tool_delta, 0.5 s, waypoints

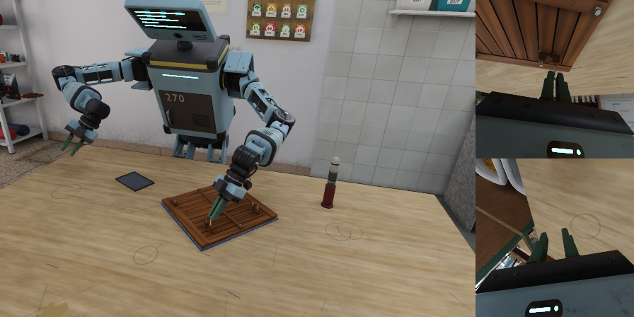R -667 511 1146, -55 77 -33, 80 59 4, 28. L -52 568 816, -46 82 -34, 54 -5 -84, 6. Base. Camera 646, 2 41 91, 100 -4 0

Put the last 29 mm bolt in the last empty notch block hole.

L502499504500500500494 B500500500
